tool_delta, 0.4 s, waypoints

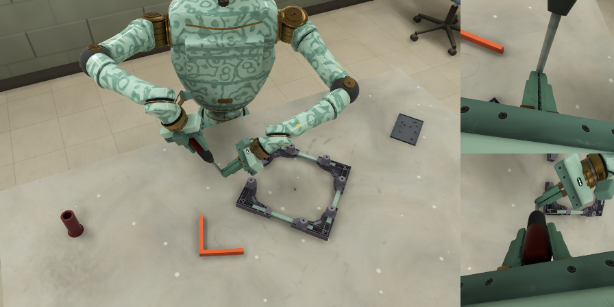R -91 842 764, 41 91 9, 91 -40 -12, 32. L -14 986 785, -77 60 -20, -25 0 97, 2. Base. Camera 1086, 0 75 66, 100 0 0

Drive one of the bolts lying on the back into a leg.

R500500500500499500468 L500500500500500500534
